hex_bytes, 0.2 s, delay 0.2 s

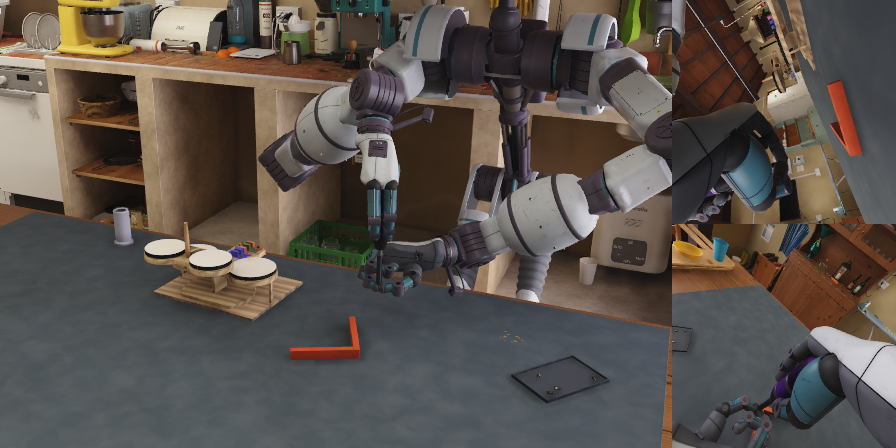R 87 536 1350, 0 100 1, -10 1 -99, 25, tips 21 36 153, 33 81 154, 9 82 154. L 82 659 1342, -43 13 -89, 89 20 -40, 0, tips 24 -50 133, 28 -65 135, 9 -55 83. Base. Camera 1547, 0 37 93, 100 0 0

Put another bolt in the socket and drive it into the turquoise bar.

80880D82C800800800EA2800800800800800800800800800800800800800800800FFF800800800800800800800800800800800800
